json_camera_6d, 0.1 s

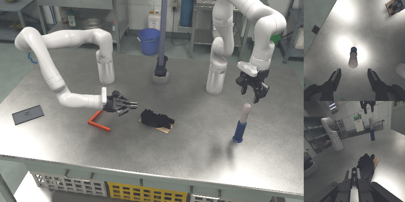R -97 21 1335, 95 8 31, 11 82 -56, 9. L 414 -26 1137, 0 77 64, -48 -56 68, 62. Camera 978, 0 -77 -64
{"right": {"position": [-0.097, 0.021, 1.335], "rotation": [0.295, -0.563, -0.772, 0.111, 0.823, -0.557], "gripper": 0.009}, "left": {"position": [0.414, -0.026, 1.137], "rotation": [-0.880, 0.303, -0.366, -0.476, -0.562, 0.676], "gripper": 0.062}}

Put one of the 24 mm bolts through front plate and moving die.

{"right": {"position": [-0.068, 0.027, 1.336], "rotation": [0.208, -0.682, -0.701, 0.157, 0.730, -0.665], "gripper": 0.008}, "left": {"position": [0.414, -0.026, 1.137], "rotation": [-0.880, 0.303, -0.366, -0.476, -0.562, 0.676], "gripper": 0.062}}
